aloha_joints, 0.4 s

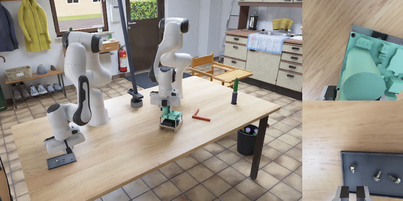R joints -16 20 -24 145 35 24 115, 369 -657 50, 2 11 -99, -11 -99 -11, 10. L joints 42 13 5 136 -2 31 -178, 406 -12 132, 0 0 -100, 72 69 0, 44. Camera 1548 -870 845, -76 50 -41, 56 83 -3
[0.732, 0.222, 0.087, 2.373, -0.036, 0.550, -3.105, 0.55, -0.284, 0.342, -0.414, 2.535, 0.605, 0.422, 2.006, 0.12]

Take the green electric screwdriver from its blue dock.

[0.719, 0.128, 0.094, 2.367, -0.021, 0.646, -3.081, 0.55, -0.284, 0.342, -0.414, 2.535, 0.606, 0.422, 2.006, 0.12]
